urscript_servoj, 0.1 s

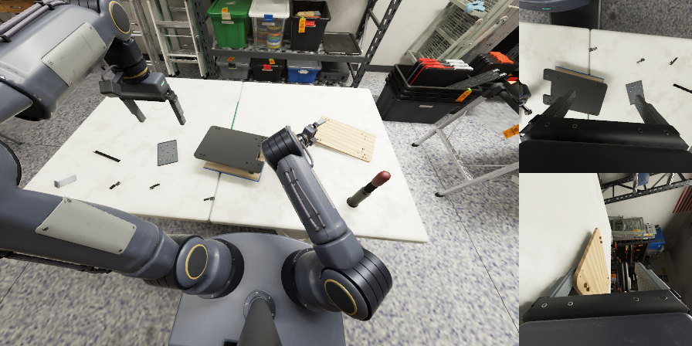R joints -36 85 -48 76 -92 43 66, 702 -222 68, 73 -66 -19, 10 -18 98, 108. L joints 1 5 1 82 -20 93 -1, 403 323 356, 0 0 -100, 0 100 0, 110. Torso joints 455. Base. Camera 41 8 694, 52 5 -85, 10 -100 0
servoj([-0.6319, 1.4861, -0.8298, 1.3303, -1.5982, 0.7584, 1.1507]) # right
rq_move(5) # right
servoj([0.0126, 0.0857, 0.0176, 1.4258, -0.3513, 1.6279, -0.0157]) # left
rq_move(0) # left
set_torso([0.455])
set_base([0.000, 0.000, 0.0000])

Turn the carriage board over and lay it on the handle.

servoj([-0.6245, 1.4878, -0.8313, 1.3223, -1.5996, 0.7547, 1.1489]) # right
